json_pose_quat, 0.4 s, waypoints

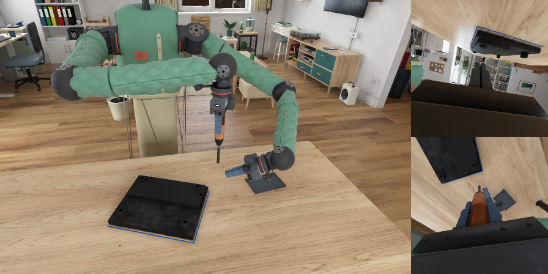R 760 222 324, -1 -1 -100, -90 44 0, 31. L 760 267 117, -26 -87 -42, 96 -29 2, 2. Base. Camera 1530 20 758, -84 17 -51, 19 98 1
{"right": {"position": [0.760, 0.222, 0.324], "rotation": [0.004, 0.529, -0.849, 0.001], "gripper": 0.031}, "left": {"position": [0.760, 0.267, 0.117], "rotation": [0.328, 0.679, 0.498, -0.429], "gripper": 0.002}, "base": [0.000, 0.000, 0.000]}

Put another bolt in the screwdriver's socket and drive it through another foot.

{"right": {"position": [0.762, 0.222, 0.324], "gripper": 0.000}, "left": {"position": [0.765, 0.240, 0.132], "rotation": [0.382, 0.619, 0.471, -0.499], "gripper": 0.000}}
